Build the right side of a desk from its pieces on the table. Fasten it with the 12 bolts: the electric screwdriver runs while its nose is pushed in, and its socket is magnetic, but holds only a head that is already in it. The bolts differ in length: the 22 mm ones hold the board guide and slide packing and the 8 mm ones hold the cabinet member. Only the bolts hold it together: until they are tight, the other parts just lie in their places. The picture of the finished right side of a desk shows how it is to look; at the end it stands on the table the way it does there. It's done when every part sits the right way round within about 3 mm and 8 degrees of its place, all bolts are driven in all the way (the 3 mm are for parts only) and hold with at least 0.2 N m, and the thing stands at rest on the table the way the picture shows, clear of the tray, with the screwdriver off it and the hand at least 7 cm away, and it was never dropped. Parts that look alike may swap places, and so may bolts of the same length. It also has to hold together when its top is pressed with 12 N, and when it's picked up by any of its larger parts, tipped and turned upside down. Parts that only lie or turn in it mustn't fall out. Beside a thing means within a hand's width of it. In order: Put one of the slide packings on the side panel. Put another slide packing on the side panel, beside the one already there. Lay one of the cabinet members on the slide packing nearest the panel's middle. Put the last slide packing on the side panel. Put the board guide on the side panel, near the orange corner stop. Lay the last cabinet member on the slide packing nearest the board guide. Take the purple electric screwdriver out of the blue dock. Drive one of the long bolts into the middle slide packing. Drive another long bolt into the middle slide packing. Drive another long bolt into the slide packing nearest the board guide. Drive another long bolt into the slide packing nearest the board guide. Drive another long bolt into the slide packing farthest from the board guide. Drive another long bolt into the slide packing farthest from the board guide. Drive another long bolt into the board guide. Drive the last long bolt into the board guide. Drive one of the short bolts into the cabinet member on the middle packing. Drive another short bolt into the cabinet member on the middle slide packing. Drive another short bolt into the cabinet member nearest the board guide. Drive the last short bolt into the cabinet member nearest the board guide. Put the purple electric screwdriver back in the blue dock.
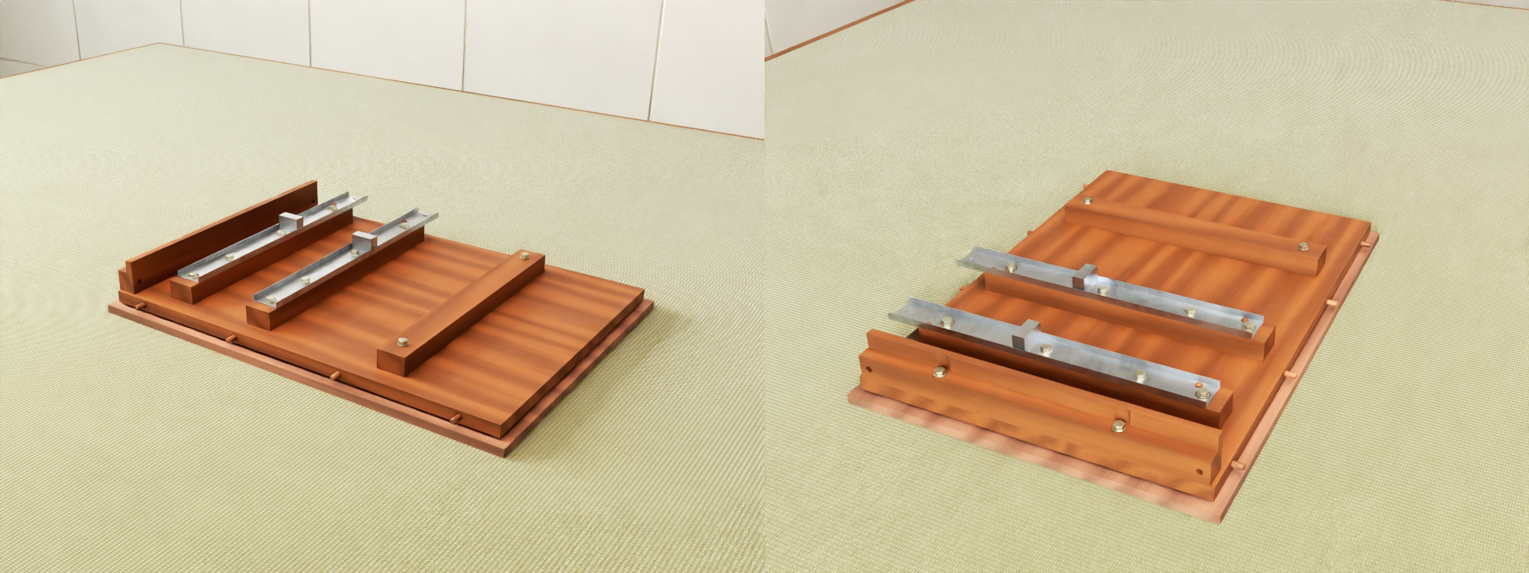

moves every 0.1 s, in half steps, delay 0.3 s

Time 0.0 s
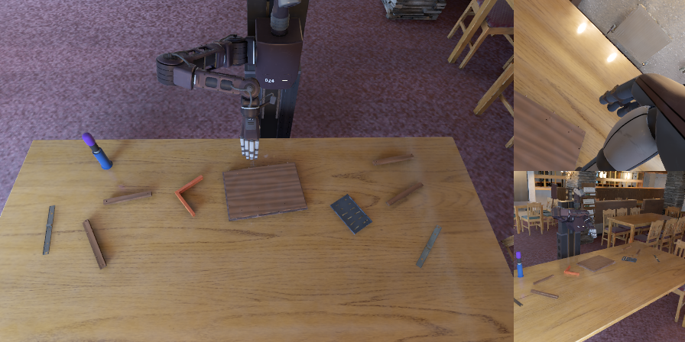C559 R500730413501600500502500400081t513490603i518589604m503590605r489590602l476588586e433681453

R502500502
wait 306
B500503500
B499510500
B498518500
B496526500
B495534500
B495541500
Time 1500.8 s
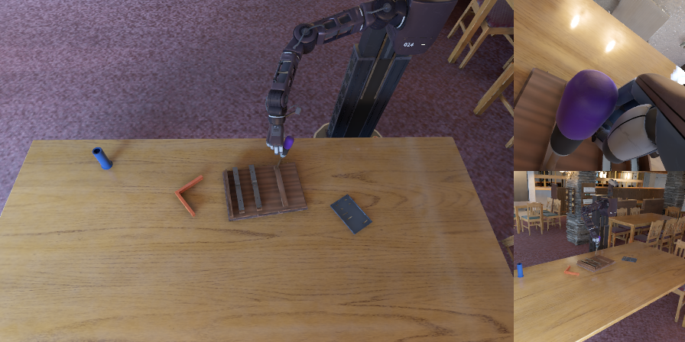C559 R525757427511599498486500401000t513543599i519546604m505546603r492536547l482535543e547692510

Rt503514493m499490495
Ri499489495
hold
Rt503513493m501493497
Ri496489496
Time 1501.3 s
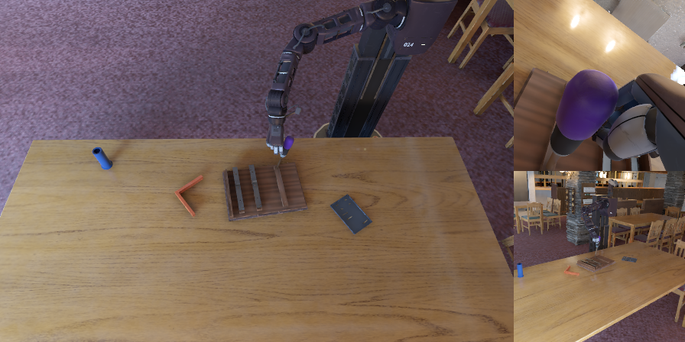C559 R525757427511599498486500401000t513545599i519546604m503542602r492536547l482535543e547692510

hold
Rt502512493i496489496m500496498
Ri497487495m500497499
Rt503513492
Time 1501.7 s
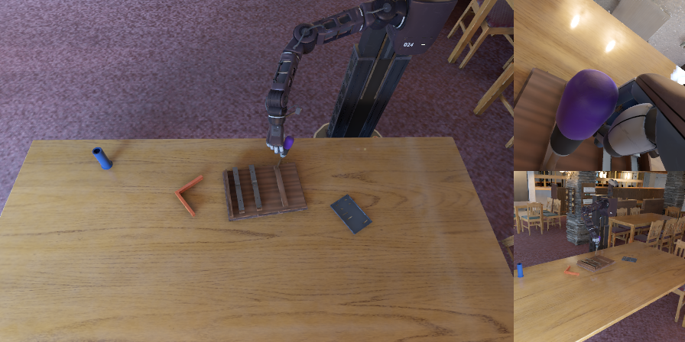C559 R525757427511599498486500401000t514547599i520545604m504538600r492536547l482535543e547692510

Ri498487494
Rt503515491i498487494
hold
hold
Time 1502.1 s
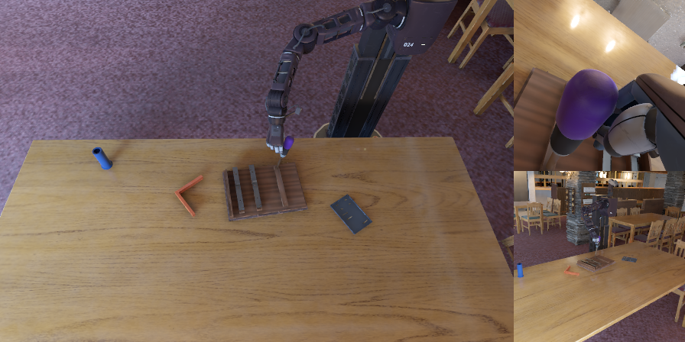C559 R525757427511599498486500401000t513546600i519545605m505535599r492536547l482535543e547692510

hold
Rm500498500
hold
hold
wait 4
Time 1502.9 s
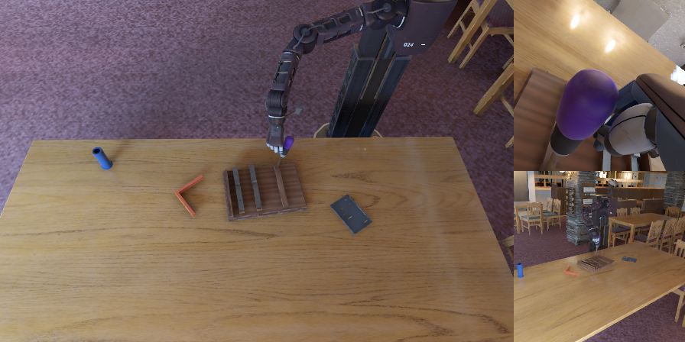C559 R525757427511599498486500401000t512547599i519544604m504534599r492536547l482535543e547692510

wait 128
R502498500t505518488i497486493m500497498
R500498500t505519487i497485492m500496497
R500498500i496486493
R498498500t503514489i496491495
R498498500t503513491i497492496m500496498
R496498500t502502499i498497499m500502502r500499501l500500501
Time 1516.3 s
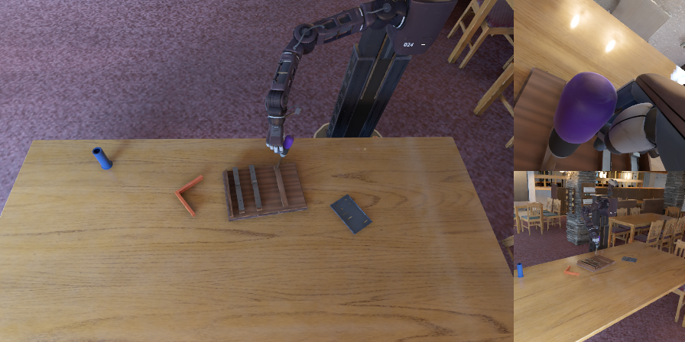C559 R524757427511599498486500401000t513552597i520539602m504534599r492536547l482535543e547693510

R496496498t499482506i499509502m500514505r500498505l500499503
R496494498t499473508i500513503m500518506r500498507l501497505
R498492500t499473507i500513502m500516505r500499506l501498505
R500492502t499467508i502517503m501525507
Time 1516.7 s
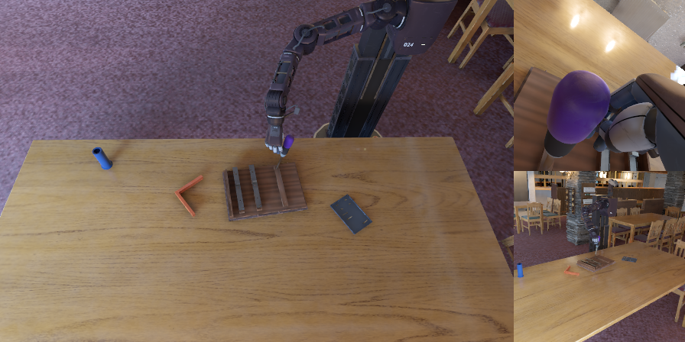C559 R523757427511599498486500401000t514552597i520540603m504535600r492535548l482535543e548693509

R502490502t499472508i501515503m500517507r500500502
R502488500t499463509i501526504m501531508l500500501
R502484500t500472508i502516503m501517506l500500501
R504480500t500479501i500516500m501517501
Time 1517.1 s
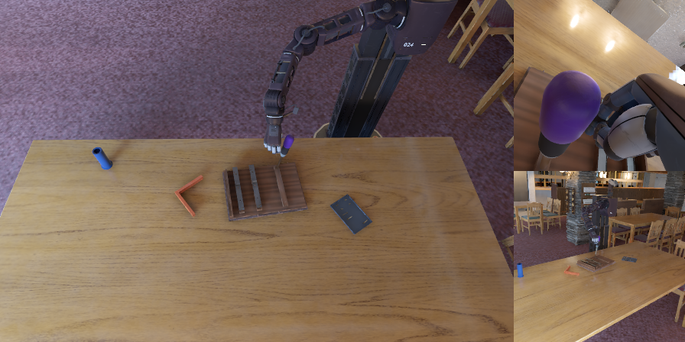C559 R522756427511599498486500401000t514548596i519543602m504540597r492534554l482533549e548693509

R504476502t500494500i499503500m500504500
R504472502t500490500i499509500m500509500
R502468502
R502470502
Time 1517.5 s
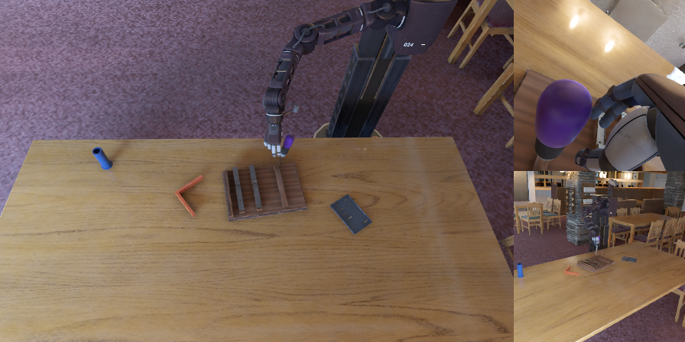C559 R522753427511599498486500401045t513511605i520568606m505568606r492534555l482533550e547691510

R502476502
R502482500
R502488500
hold
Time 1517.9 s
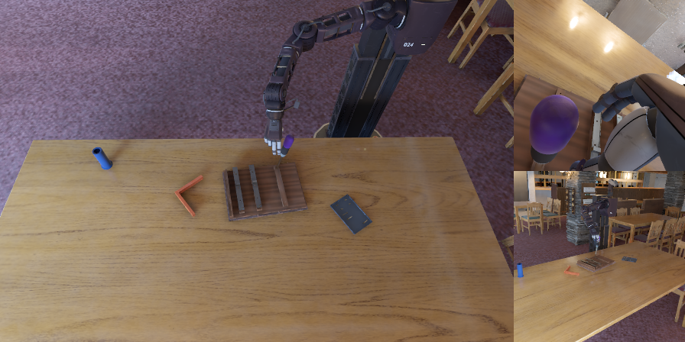C559 R522748427511599498486500401055t513506605i520573606m505573606r492534555l482533550e546689511

hold
hold
hold
hold
